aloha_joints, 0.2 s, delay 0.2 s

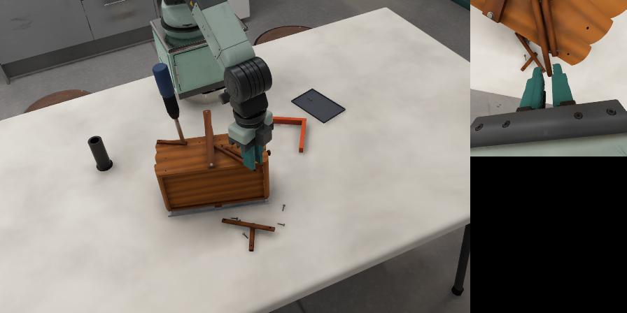R joints 16 50 20 82 -20 51 -16, 567 -72 188, 0 0 -100, -43 90 0, 16. Camera 1240 -337 920, -67 22 -70, 39 92 -8
[0.286, 0.877, 0.348, 1.433, -0.349, 0.894, -0.280, 0.17]

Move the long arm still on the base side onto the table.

[0.283, 0.889, 0.345, 1.431, -0.352, 0.883, -0.279, 0.17]
